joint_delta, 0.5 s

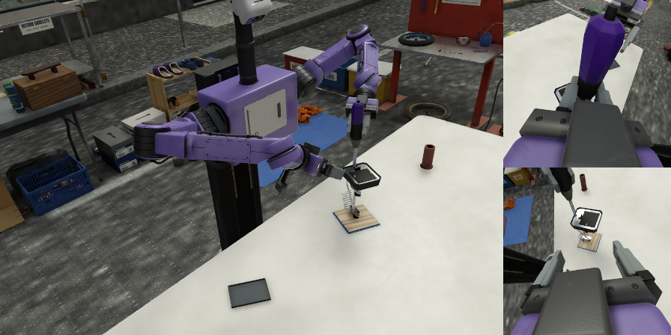R joints 134 57 52 104 -3 -67 -49, 489 -123 1072, 0 79 -61, 100 0 0, 94. L joints 151 64 39 133 -38 -20 -23, 454 73 1085, 40 -81 -42, -90 -45 1, 34. Torso joints 690. Base. Camera 1079 -856 1700, -65 52 -55, 67 74 -9

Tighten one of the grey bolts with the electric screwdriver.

R499499500499501500500501 L495500502499502500496490 B500500500
